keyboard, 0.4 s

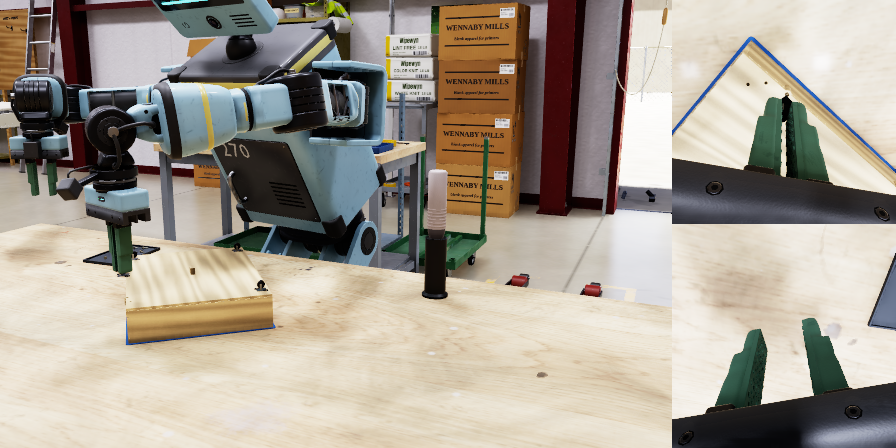R -661 261 1504, 0 100 0, 100 0 0, 29. L -335 293 1011, 0 100 1, -73 0 68, 6. Base. Camera 1168, 0 22 97, 100 1 0

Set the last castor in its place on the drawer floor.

L> d8 f23 s28 q6 x6
